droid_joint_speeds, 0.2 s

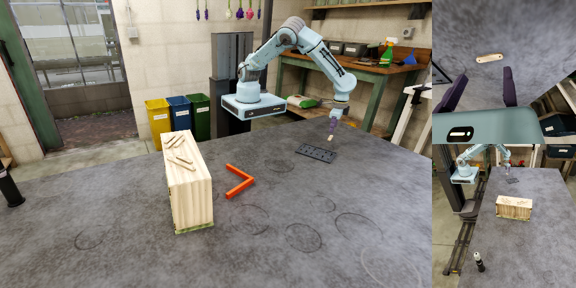R joints 5 53 39 98 -58 53 11, 566 184 63, 0 0 -100, -51 86 0, 68. Torso joints 489. Base. Camera 1273 -738 521, -81 34 -48, 40 92 -2

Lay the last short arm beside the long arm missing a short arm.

[-0.02, 0.03, -0.03, 0.01, -0.01, -0.05, 0.06, 0.05, 0.000, 0.000, 0.000, 0.00]
